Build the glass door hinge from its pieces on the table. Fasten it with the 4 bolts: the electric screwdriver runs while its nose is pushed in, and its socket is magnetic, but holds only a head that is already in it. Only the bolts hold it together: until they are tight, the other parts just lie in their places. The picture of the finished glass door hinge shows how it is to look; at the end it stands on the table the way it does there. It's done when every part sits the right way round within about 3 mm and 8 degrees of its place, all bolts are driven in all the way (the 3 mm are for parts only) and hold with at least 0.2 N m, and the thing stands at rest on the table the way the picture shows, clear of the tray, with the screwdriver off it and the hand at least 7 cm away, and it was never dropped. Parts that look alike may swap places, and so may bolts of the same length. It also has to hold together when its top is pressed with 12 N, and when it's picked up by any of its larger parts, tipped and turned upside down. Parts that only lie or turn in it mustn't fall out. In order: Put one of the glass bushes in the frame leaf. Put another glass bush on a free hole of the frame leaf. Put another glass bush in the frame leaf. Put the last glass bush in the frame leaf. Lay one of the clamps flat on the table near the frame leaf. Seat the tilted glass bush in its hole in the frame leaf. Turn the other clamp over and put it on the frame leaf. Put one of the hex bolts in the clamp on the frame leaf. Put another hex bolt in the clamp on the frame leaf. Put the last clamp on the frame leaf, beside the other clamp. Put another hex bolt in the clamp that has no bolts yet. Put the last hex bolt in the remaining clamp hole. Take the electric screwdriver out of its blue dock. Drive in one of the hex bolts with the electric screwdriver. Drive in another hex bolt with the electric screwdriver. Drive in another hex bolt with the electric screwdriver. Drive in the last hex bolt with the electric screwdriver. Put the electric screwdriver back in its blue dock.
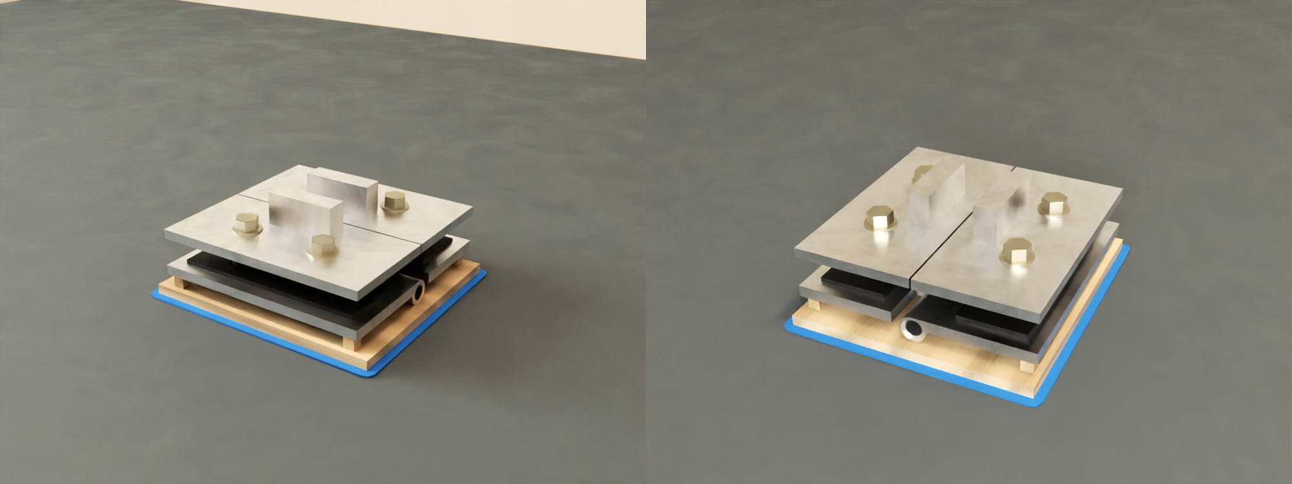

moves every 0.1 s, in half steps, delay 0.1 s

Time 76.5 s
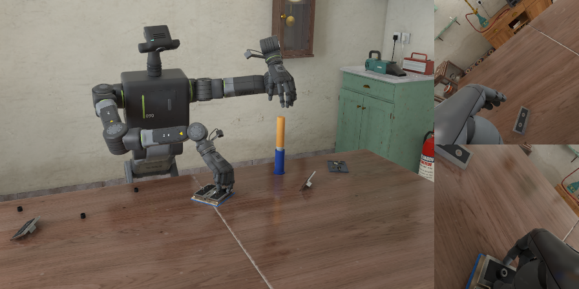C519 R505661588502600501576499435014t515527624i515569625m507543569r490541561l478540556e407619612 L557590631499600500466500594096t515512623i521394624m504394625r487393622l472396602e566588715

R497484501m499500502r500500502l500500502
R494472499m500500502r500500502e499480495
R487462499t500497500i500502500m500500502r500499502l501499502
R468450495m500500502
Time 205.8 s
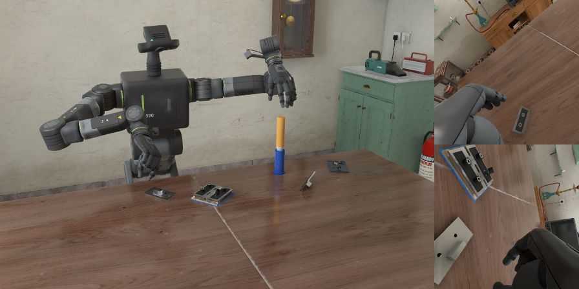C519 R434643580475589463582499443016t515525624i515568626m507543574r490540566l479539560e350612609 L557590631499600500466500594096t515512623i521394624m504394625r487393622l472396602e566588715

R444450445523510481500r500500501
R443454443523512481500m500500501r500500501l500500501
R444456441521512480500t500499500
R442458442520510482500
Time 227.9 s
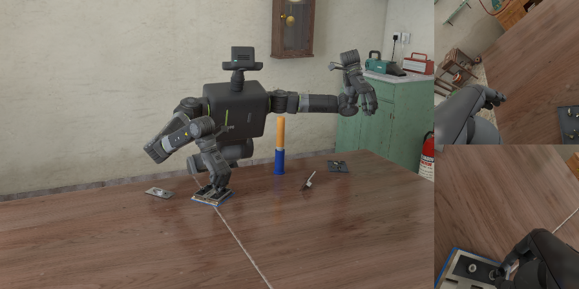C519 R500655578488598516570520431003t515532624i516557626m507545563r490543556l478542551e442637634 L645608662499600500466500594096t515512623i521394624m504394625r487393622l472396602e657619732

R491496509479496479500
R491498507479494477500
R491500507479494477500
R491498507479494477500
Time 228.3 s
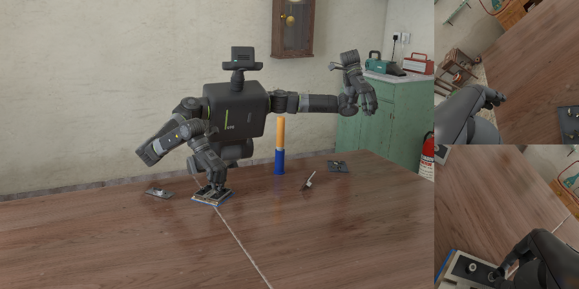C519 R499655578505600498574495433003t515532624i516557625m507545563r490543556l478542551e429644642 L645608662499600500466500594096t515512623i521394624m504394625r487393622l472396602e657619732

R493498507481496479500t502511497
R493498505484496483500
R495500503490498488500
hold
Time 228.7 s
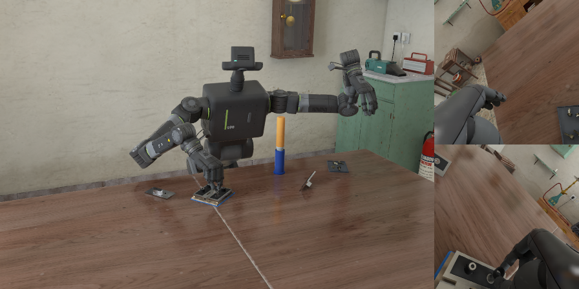C519 R498655578517598488574479437003t516532624i516557625m507545563r490543556l478542551e423648648 L645608662499600500466500594096t515512623i521394624m504394625r487393622l472396602e657619732

R500498502t501511497
hold
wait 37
R498498502t501510498i501490497
R498500502t501509498i501492497
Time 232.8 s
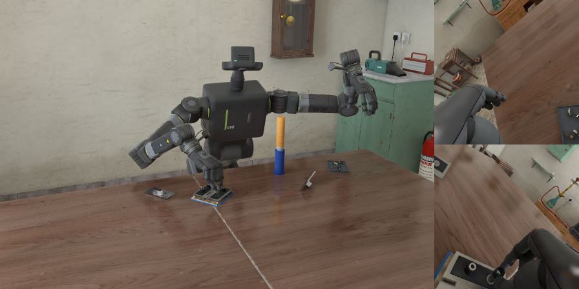C519 R498655579518598487574478437003t516533624i516557625m507545563r490543556l478542551e423648648 L645608662499600500466500594096t515512623i521394624m504394625r487393622l472396602e657619732

R496504501t501508498
R496506501t500507498i501493498
R494506499
R496504499m500500501r500500501
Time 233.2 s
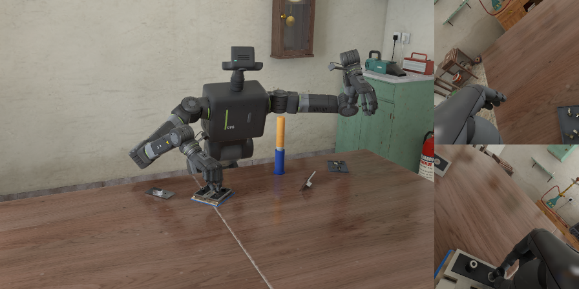C519 R498656578518598487574478437004t515533624i516557626m507545563r490543556l478542551e422648648 L645608662499600500466500594096t515512623i521394624m504394625r487393622l472396602e657619732

R498504502l500500501
R500502502t501506498
R502502500m500500501
R504500499i501493498r500500501
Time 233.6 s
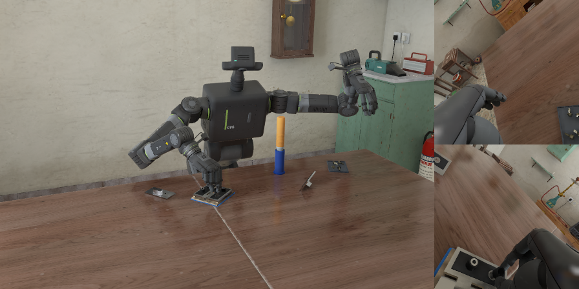C519 R497657578518598487574478436003t515533624i516557626m507545564r490543557l478542552e422649649 L645608662499600500466500594096t515512623i521394624m504394625r487393622l472396602e657619732

R504500499
R502500498502500502500
R500498500503500505500m500500501
R500498500507500509500
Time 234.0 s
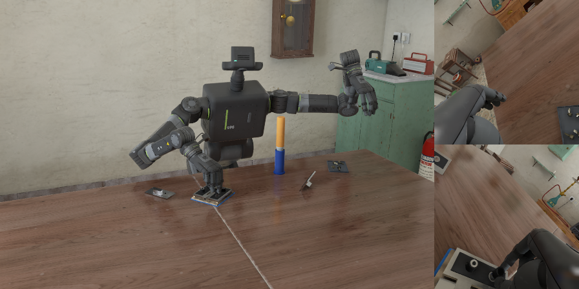C519 R498658578517598488574480436004t516532624i516557626m507545564r490543558l478542552e423649648 L645608662499600500466500594096t515512623i521394624m504394625r487393622l472396602e657619732

R502500498510500514500
R502500498512500514500t500506499l501499501
R500500500512500514500
hold
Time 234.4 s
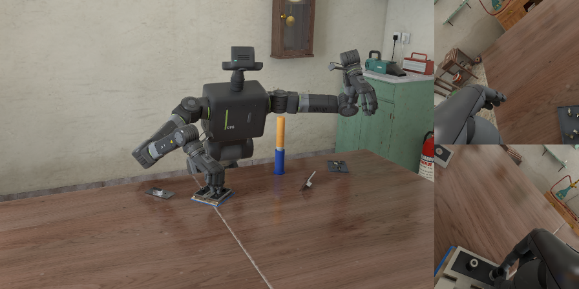C519 R498658578508600496576491435003t516532624i516557626m507545565r490543558l479541552e427646644 L645608662499600500466500594096t515512623i521394624m504394625r487393622l472396602e657619732

hold
Rt500506498
R498498502500500500500
hold
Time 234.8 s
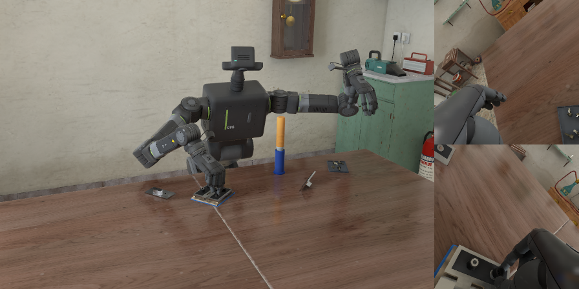C519 R498658578505600498576494435003t516533624i516557626m507545565r490543558l479541553e429645643 L645608662499600500466500594096t515512623i521394624m504394625r487393622l472396602e657619732

hold
hold
hold
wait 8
Rt499505499
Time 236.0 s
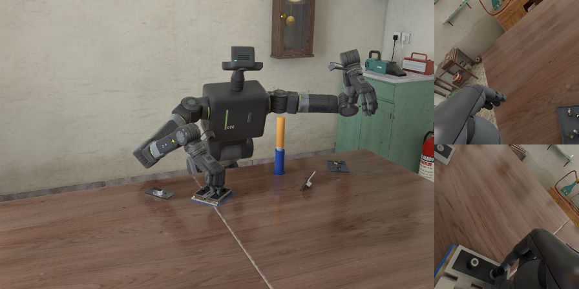C519 R498658578505600498576494435003t516533624i516557626m507545565r490543558l479541553e429645643 L645608662499600500466500594096t515512623i521394624m504394625r487393622l472396602e657619732

hold
hold
hold
hold
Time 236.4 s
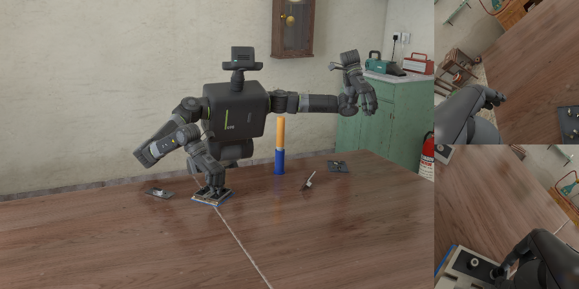C519 R498658578505600498576494435003t515533624i516557626m507545565r490543558l479541553e429645643 L645608662499600500466500594096t515512623i521394624m504394625r487393622l472396602e657619732

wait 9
Rt500505498
hold
hold
hold
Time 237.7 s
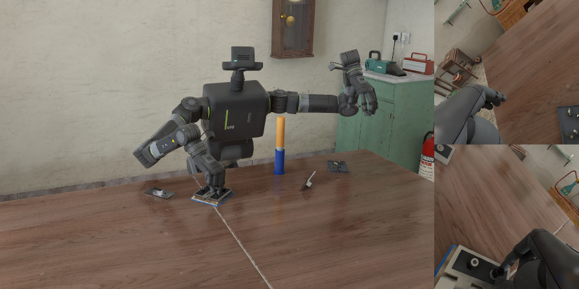C519 R498658578505600498576494435003t515533624i516557626m507545565r490543558l479541553e429645643 L645608662499600500466500594096t515512623i521394624m504394625r487393622l472396602e657619732

Rt500505499
hold
hold
hold
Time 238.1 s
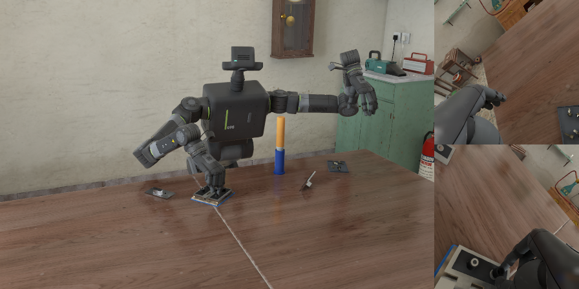C519 R498658578505600498576494435003t515533624i516557626m507545565r490543558l479541553e429645643 L645608662499600500466500594096t515512623i521394624m504394625r487393622l472396602e657619732

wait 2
R498500502
R500502502502500502500
R500506500503500505500
R500510500503500505500
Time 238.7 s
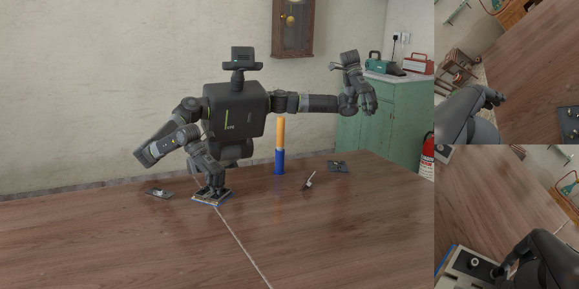C519 R498658578505600498576495435003t515533624i516557626m507545565r490543558l479541553e429645643 L645608662499600500466500594096t515512623i521394624m504394625r487393622l472396602e657619732

R500510500504500503500
R500508500504500503500t500504499
R500504500t500502500i500497499
Rt500500499i500501500
